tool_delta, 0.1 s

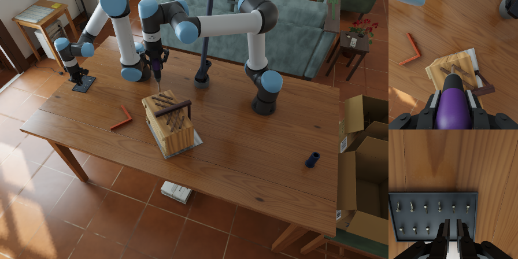R -722 1119 1218, -1 100 0, -25 0 -97, 10. L -175 781 965, 0 100 0, 98 0 18, 35. Camera 1169, 0 80 60, 100 0 0

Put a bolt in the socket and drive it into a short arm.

L500500504500500500490
